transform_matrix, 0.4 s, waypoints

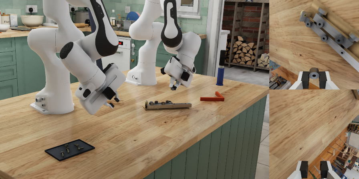R 453 -417 898, 29 59 -76, 23 72 65, 20. L 468 9 882, -7 -53 -85, 9 84 -53, 16. Camera 1260 -1361 1295, -58 77 -27, 79 61 3
right matrix: -0.927 0.234 0.292 0.453 0.367 0.723 0.586 -0.417 -0.073 0.650 -0.756 0.898; gripper: 0.020
left matrix: -0.993 0.094 -0.067 0.468 0.116 0.841 -0.528 0.009 0.007 -0.532 -0.847 0.882; gripper: 0.016

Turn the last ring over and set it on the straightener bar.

right matrix: -0.885 0.372 0.281 0.440 0.450 0.839 0.307 -0.515 -0.121 0.398 -0.909 0.878
left matrix: -0.989 0.140 -0.041 0.467 0.145 0.958 -0.249 0.027 0.004 -0.252 -0.968 0.857; gripper: 0.012
